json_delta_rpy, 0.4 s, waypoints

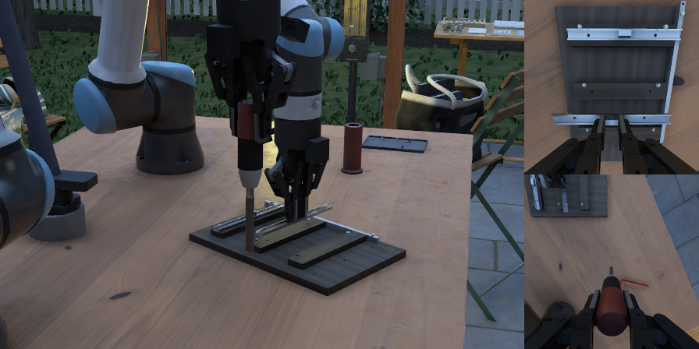R 434 -300 1069, 1 2 -100, 87 -50 0, 31. L 430 12 848, 0 0 -100, 50 87 0, 17. Camera 687 -1263 1324, -23 92 -31, 97 24 0

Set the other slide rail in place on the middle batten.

{"right": {"position": {"x": 0.0, "y": 0.0, "z": 0.9}, "rotation": {"roll": 0.0, "pitch": 0.1, "yaw": 0.0}, "grip": 0.12}, "left": {"position": {"x": -15.4, "y": 30.7, "z": -5.4}, "rotation": {"roll": 0.2, "pitch": 0.2, "yaw": 0.0}, "grip": 0.08}}
